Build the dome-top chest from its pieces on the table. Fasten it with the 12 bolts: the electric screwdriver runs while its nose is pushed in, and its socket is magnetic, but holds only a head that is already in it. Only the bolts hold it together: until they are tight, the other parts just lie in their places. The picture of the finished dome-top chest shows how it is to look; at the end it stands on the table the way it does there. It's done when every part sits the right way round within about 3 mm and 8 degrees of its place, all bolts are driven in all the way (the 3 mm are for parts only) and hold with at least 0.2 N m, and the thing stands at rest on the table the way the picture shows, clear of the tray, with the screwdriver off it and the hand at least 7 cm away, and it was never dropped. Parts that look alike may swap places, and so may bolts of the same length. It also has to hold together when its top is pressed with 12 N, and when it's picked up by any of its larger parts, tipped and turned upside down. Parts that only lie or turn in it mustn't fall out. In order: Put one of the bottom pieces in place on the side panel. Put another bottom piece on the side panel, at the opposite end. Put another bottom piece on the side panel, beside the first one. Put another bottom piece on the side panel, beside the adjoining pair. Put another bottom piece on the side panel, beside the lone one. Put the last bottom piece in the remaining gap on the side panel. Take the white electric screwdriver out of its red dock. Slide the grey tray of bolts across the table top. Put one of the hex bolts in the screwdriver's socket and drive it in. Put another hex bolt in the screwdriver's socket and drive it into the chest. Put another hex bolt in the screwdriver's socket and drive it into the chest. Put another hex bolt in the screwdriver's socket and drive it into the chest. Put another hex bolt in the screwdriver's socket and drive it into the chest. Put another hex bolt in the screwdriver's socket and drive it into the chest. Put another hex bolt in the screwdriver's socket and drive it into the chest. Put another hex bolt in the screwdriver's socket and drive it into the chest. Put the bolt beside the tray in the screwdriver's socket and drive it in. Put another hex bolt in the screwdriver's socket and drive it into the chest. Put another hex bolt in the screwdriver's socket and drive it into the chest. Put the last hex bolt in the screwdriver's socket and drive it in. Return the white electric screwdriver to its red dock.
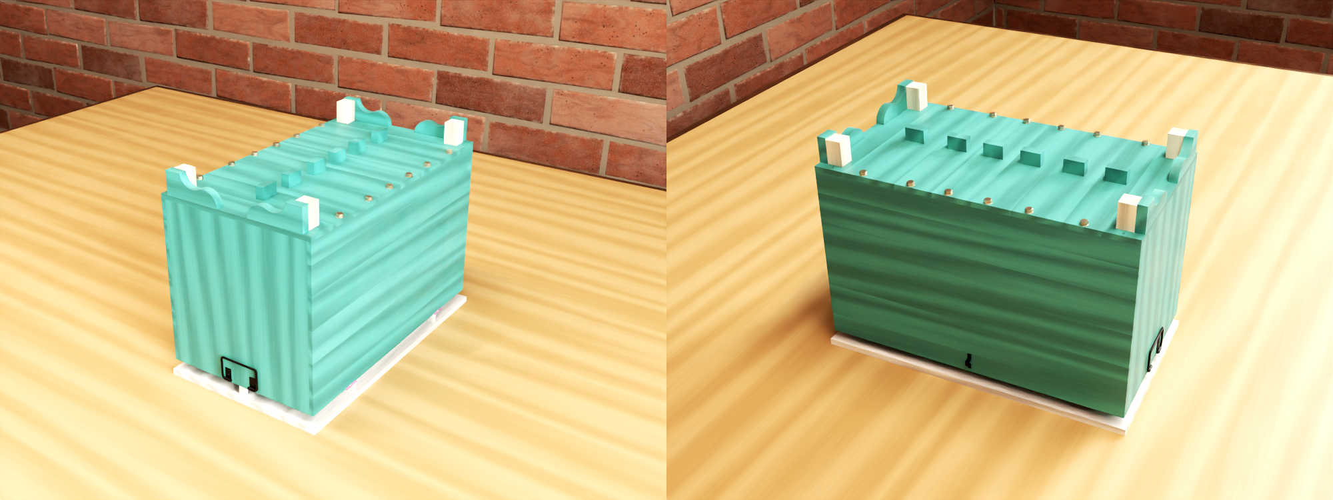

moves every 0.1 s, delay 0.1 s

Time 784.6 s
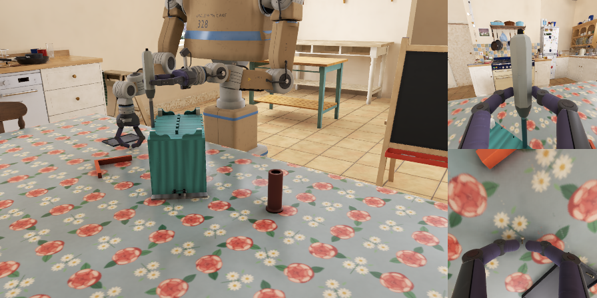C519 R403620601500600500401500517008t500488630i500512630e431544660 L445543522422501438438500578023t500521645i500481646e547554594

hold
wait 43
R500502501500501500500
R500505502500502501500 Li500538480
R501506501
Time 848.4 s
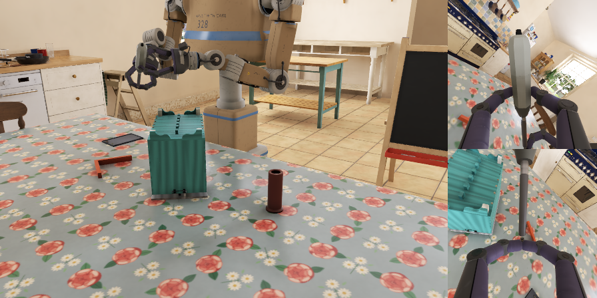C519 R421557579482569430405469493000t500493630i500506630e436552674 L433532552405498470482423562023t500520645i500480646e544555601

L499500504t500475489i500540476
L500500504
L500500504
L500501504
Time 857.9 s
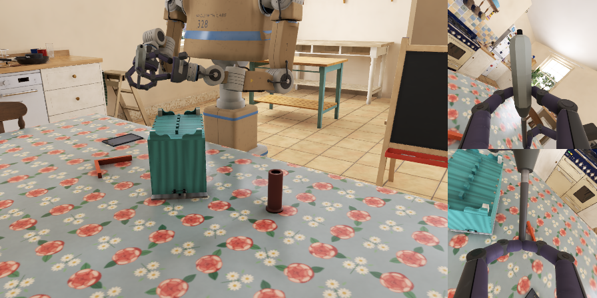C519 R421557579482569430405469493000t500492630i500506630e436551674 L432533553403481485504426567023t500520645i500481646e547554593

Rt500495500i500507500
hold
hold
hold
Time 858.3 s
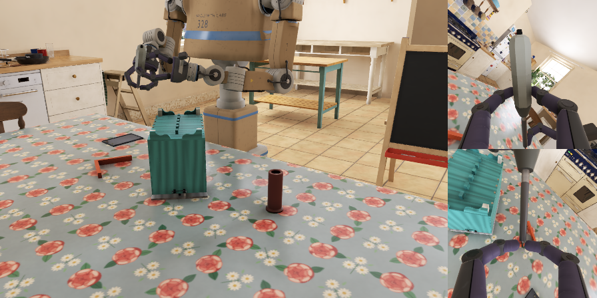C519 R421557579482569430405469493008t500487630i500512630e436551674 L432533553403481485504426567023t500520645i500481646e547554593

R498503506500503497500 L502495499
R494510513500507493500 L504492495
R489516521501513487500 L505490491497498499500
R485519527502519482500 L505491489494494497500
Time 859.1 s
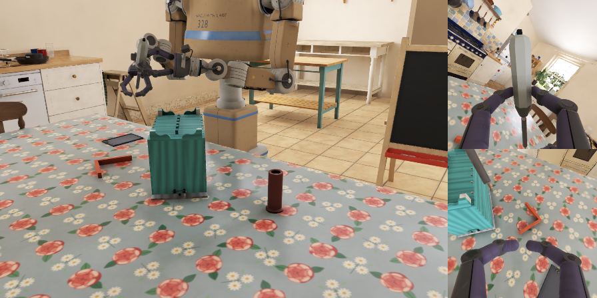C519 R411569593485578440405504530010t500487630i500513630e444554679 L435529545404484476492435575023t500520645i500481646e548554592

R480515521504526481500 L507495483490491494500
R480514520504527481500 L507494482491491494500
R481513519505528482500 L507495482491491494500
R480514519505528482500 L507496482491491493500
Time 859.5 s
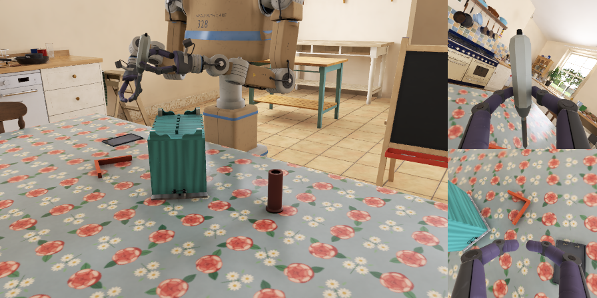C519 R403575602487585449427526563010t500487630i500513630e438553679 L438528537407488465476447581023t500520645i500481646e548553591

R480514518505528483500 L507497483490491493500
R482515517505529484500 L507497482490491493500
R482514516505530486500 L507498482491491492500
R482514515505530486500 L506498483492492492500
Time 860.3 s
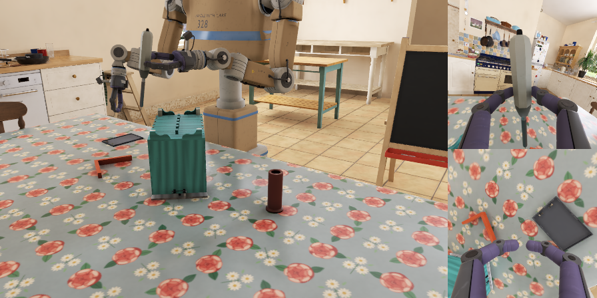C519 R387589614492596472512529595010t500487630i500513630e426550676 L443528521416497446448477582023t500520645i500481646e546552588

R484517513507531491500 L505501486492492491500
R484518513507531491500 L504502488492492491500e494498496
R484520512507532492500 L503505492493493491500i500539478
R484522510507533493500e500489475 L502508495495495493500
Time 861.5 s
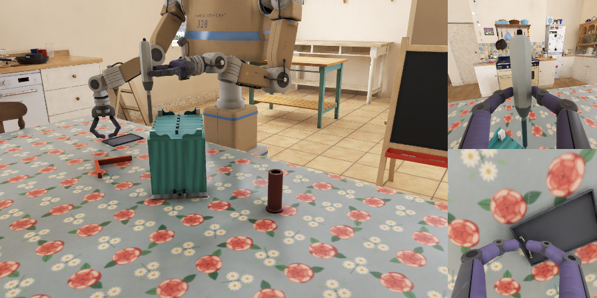C519 R372619623501600501596499530010t500487630i500513630e421536654 L446535514425503434434500575023t500520645i500481646e545552588

hold
hold
hold
hold
hold
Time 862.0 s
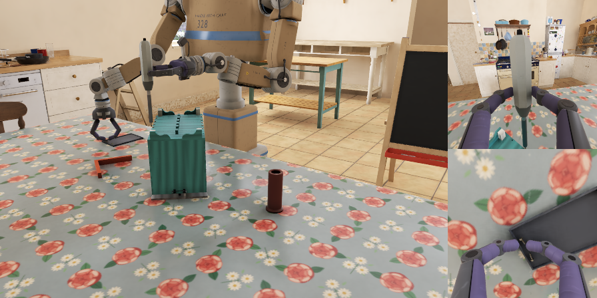C519 R372620623500600501595499530010t500487630i500513630e422537654 L446535514425503434434500575023t500520645i500481646e545552588

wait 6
L501500501
L502503500
L502504500
L501504501
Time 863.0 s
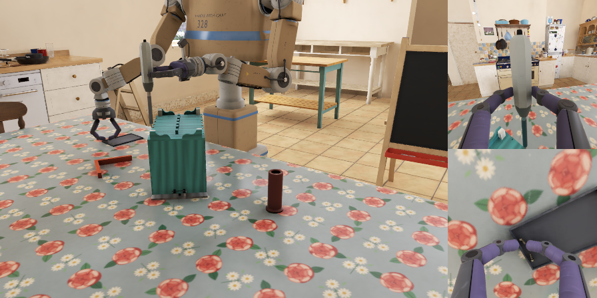C519 R372620623500600501595499530010t500487630i500513630e422537654 L446537514425503434434500575023t500520645i500481646e545552588

L501502501
L501501501
hold
hold
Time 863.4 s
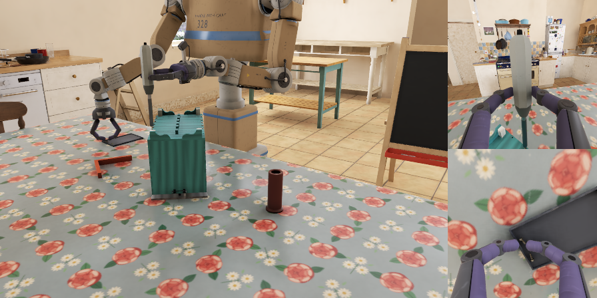C519 R372620623500600501595499530010t500487630i500513630e422537654 L446538514425503434434500575023t500520645i500481646e545552589

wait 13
L500499502
L500500502
hold
L501499501
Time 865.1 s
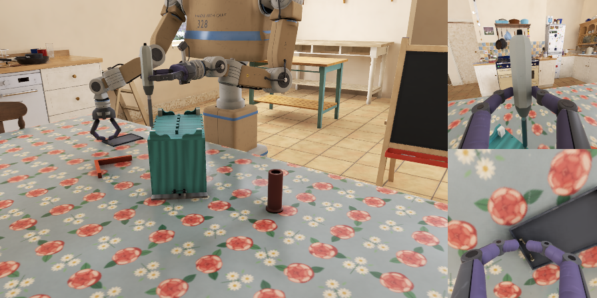C519 R372620623500600501595499530010t500487630i500513630e422537654 L446538514425503434434500575023t500520645i500481646e545552589

L501499501
hold
L501499501
hold
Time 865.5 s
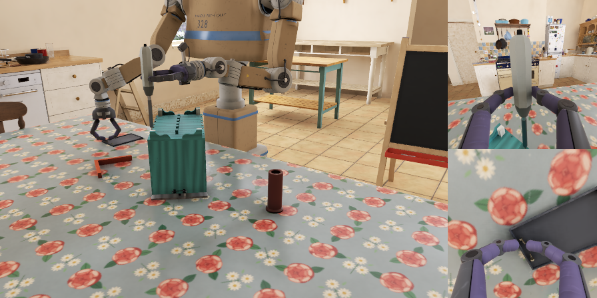C519 R372620623500600501595499530010t500487630i500513630e422537654 L446539514425503434434500575023t500520645i500481646e545553589

L500499501
L500499501
hold
hold
hold
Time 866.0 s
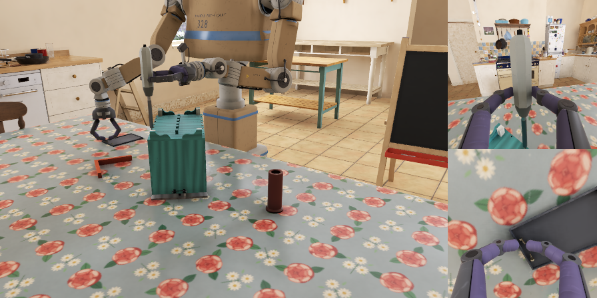C519 R372620623500600501595499530010t500487630i500513630e422537654 L445539514425503434434500575023t500520645i500481646e545553589

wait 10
L501500501
L501502501
L501504501
L501504501
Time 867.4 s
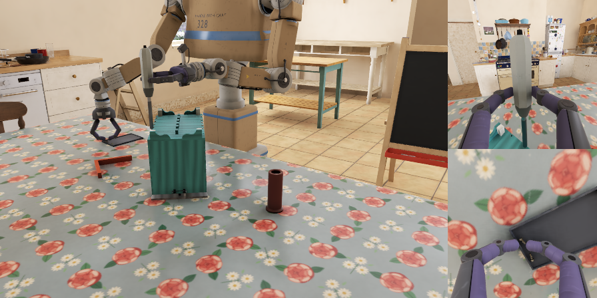C519 R372620623500600501595499530010t500487630i500513630e422537654 L446540514425503434434500575023t500520645i500481646e545553589

L501506501
L501506501
hold
L501504501
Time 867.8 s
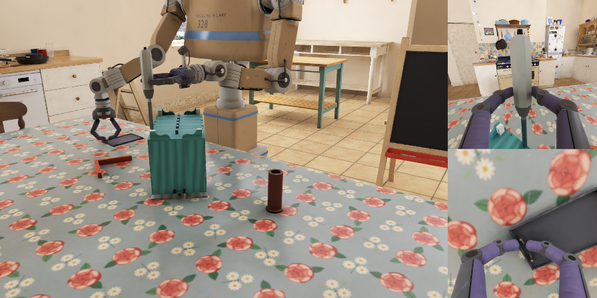C519 R373619623500600501595499530010t500487630i500513630e421536654 L446541514425502434434500575023t500520645i500481646e545553590

hold
L501504501
hold
hold
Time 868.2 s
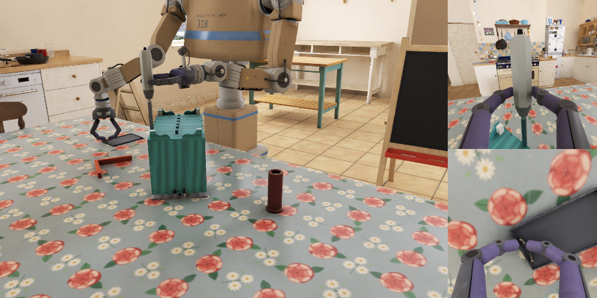C519 R372620623500600501595499530010t500487630i500513630e421536654 L445541514425502434434500575023t500520645i500481646e545553590

hold
Le492502511
L501504501
L501505501
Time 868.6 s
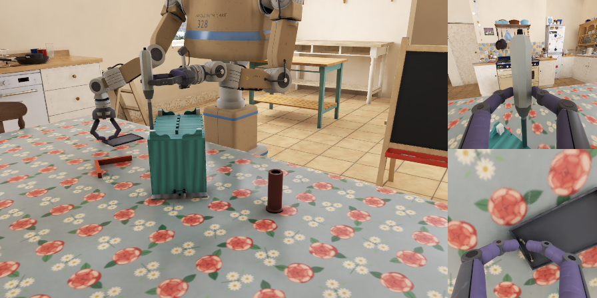C519 R372619623500600501595499530010t500487630i500513630e421537654 L445541514425502434434499575023t500520645i500481646e543553592

hold
hold
hold
L502505501
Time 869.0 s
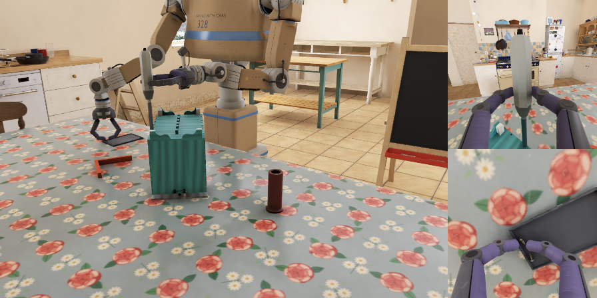C519 R372620623500600501595499530010t500487630i500513630e421537654 L445542514425502434434500575023t500520645i500481646e543553592

hold
hold
L501504501
hold
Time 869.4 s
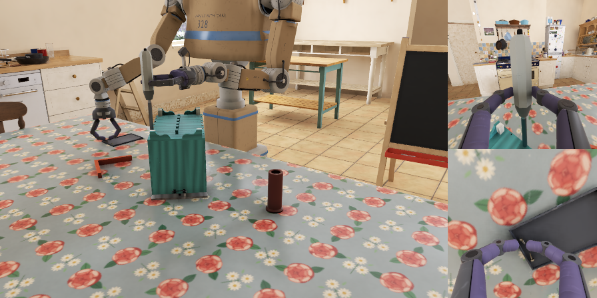C519 R372619623500600501595499530010t500487630i500513630e421537654 L446542514425502434434500575023t500520645i500481646e543553592

L501505501
hold
hold
hold
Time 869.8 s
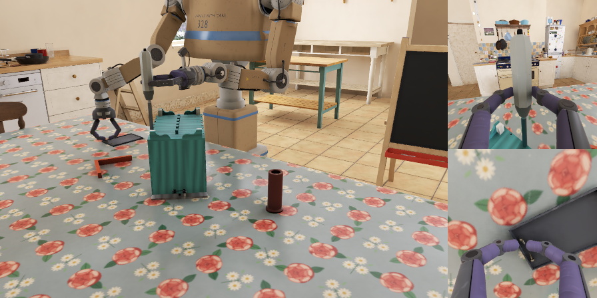C519 R372619623500600501595499530010t500487630i500513630e421537654 L445542514425502434434500575023t500520645i500481646e543553593

hold
L501505501
hold
hold
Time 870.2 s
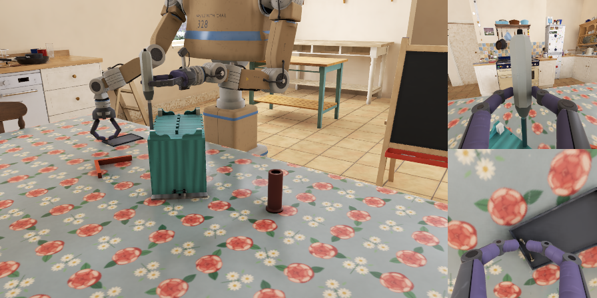C519 R372619623500600501595499530010t500487630i500513630e421537654 L445542514425502434434500575023t500520645i500481646e543553593

hold
hold
hold
L502505501
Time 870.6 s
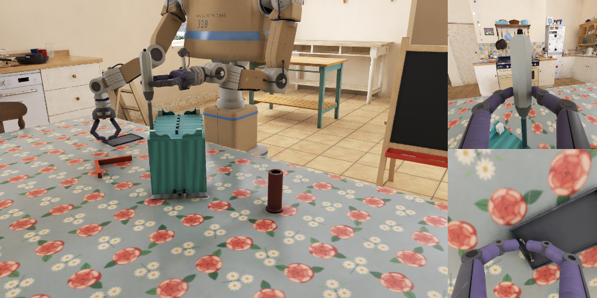C519 R372619623500600501595499530010t500487630i500513630e421537654 L445542514425502434434500575023t500520645i500481646e543553593

hold
hold
hold
hold
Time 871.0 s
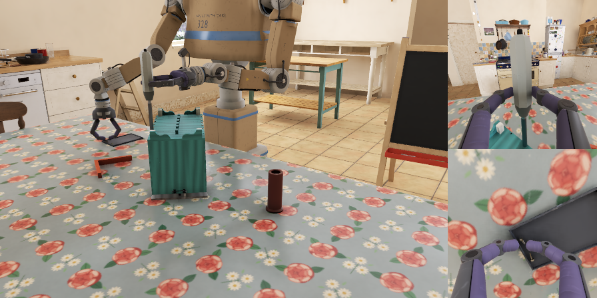C519 R372619623500600501595499530010t500487630i500513630e421537654 L446542514425502434434500575023t500520645i500481646e543553593

L501505501
hold
hold
hold
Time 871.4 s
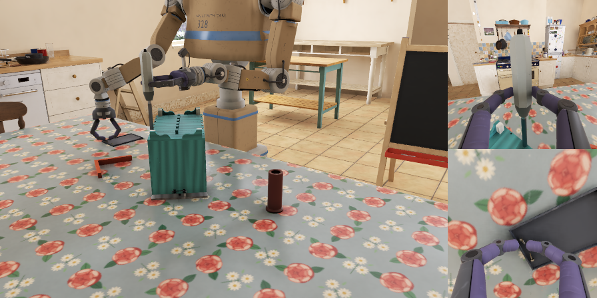C519 R372619623500600501595499530010t500487630i500513630e421537654 L445543514425502434434500575023t500520645i500481646e543553593

R501499500500497500500
R501500500500494500500 Lt500471486i500535482
R501501501500495500500 Li500532485
Lt500471486i500535482
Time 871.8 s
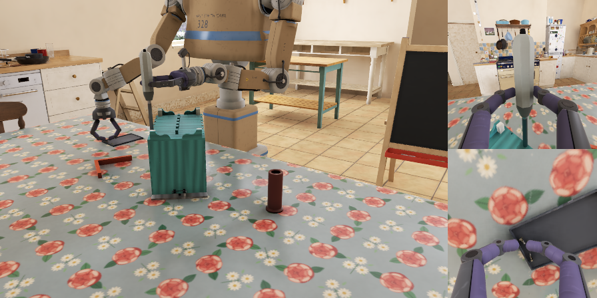C519 R373620623500600501594499535010t500487630i500513630e421537654 L445543514425502434434500575023t500522646i500482645e543553593

R502501502 Li500537480
R504501502 L501505501t500474488i500538479
R505501502
R505501501
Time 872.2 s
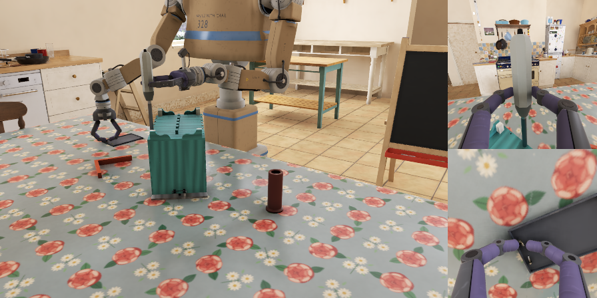C519 R373621623500600501594499535010t500487630i500513630e422537655 L445543514425502434434500575023t500521645i500481646e543553593

R505502502
R506501502
R506501503
R506500503t500499501
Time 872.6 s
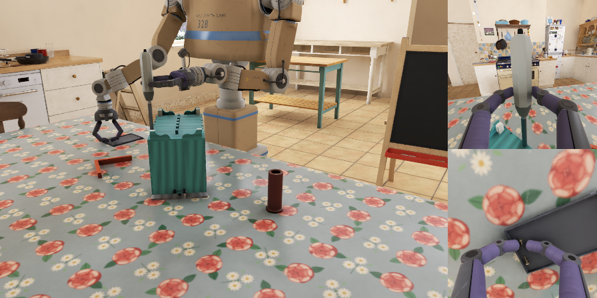C519 R375622623500600501594499535010t500487629i500513630e424538655 L445543514425502434434500575023t500521645i500481646e543553593

R505500502
R505500502t500499501
R505500502t500499501
R506500502
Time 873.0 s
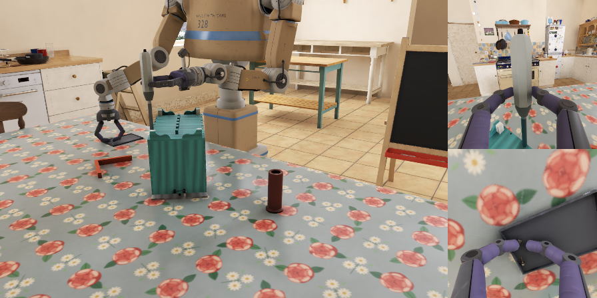C519 R376622624500600501594500535010t500486630i500513630e425539656 L445543514425502434434500575023t500521645i500481646e543553593

R506500502t500500501
R505500502
R503501502t500500501
hold
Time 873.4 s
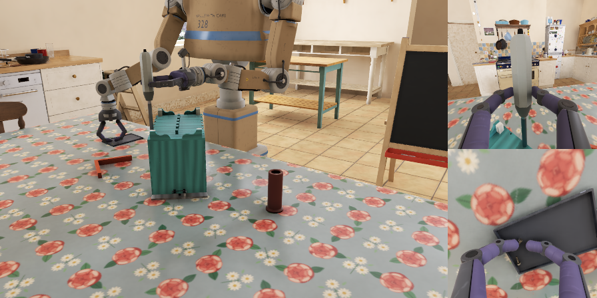C519 R378622624500600501594500535010t500486630i500513630e427540656 L445543514425502434434500575023t500521645i500481646e543553593

R502500502
hold
hold
hold
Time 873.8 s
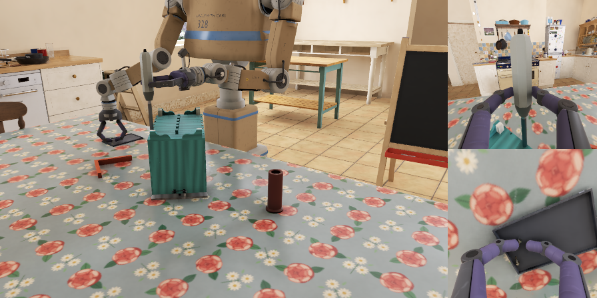C519 R378622625500600501594500535010t500486630i500513630e427540656 L445543514425502434434500575023t500521645i500481646e543553593

hold
hold
Re492474472
hold
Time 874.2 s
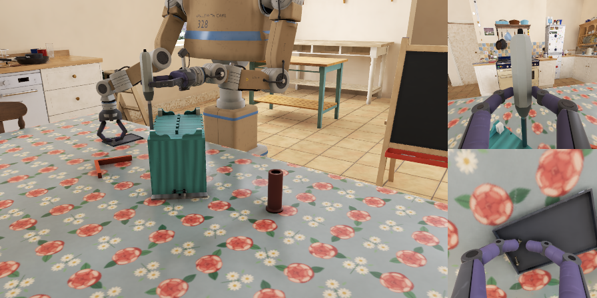C519 R378622625500600501594500535010t500486630i500513630e427540656 L445543514425502434434500575023t500521645i500481646e543553593

hold
Rt500499502i500500501
hold
hold
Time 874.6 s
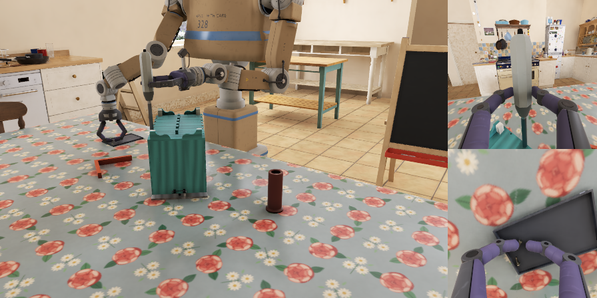C519 R378622625500600501594500535010t500486630i500513630e425534649 L445543514425502434434500575023t500521645i500481646e543553593

hold
hold
hold
hold
hold
hold
Ri500501501
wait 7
Rt500500501
Lt500473487
hold
Rt500499501
hold
hold
hold
hold
Ri500502501
hold
hold
hold
Rt500504500i500496500
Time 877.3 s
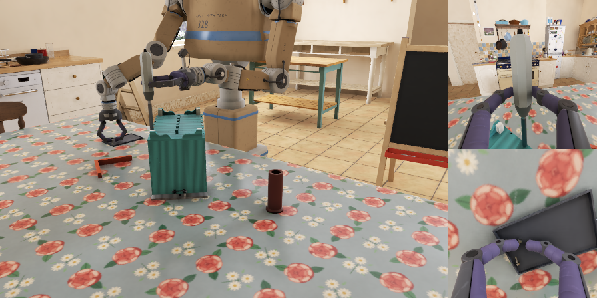C519 R378622625500600501594500535010t500486630i500513631e425534649 L445543514425502434434500575023t500520645i500481646e543553593

Rt500505500i500495500
hold
Rt500504500i500495500
Ri500496500
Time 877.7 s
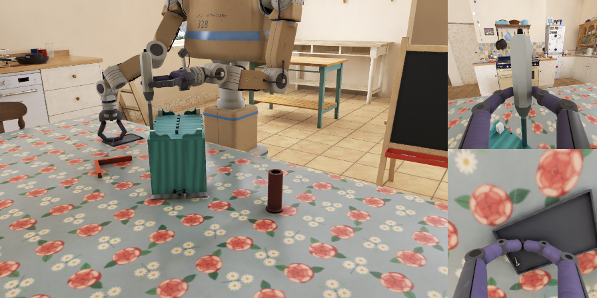C519 R378622625500600501594499535000t500491630i500508630e425534649 L445543514425502434434500575023t500520645i500481646e543553593

Rt500503501i500496501
Rt500499500i500499500
Rt500501498i500496497
L501505501
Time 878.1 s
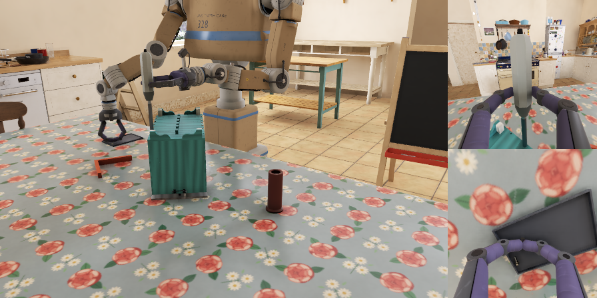C519 R378622625500600501594499535000t500492629i500506630e425534649 L445543514425502434434500575023t500520645i500481646e543553593

R500498501t500503499i500495498
R500495500t500503499
R500492500t500504499i500495498
R501490501t500504498i500494497
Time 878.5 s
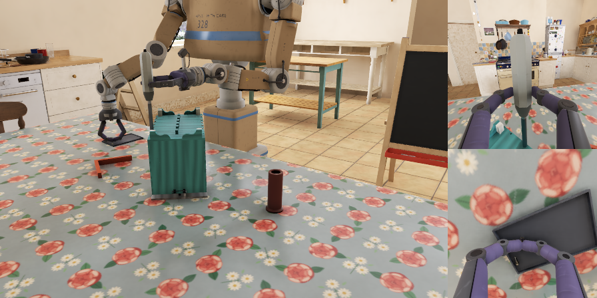C519 R378621625500600501594499535000t500492630i500506630e425534649 L445543514425502434434500575023t500520645i500481646e543553593

R501490502t500505497i500493495
Ri500492495
hold
hold
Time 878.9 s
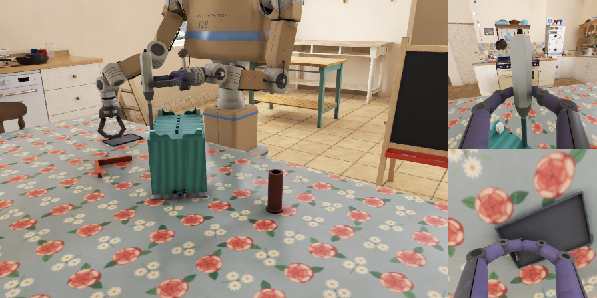C519 R378619625500600501594499535000t500493630i500506630e426534648 L445543514425502434434500575023t500520645i500481646e543553593

hold
hold
hold
hold
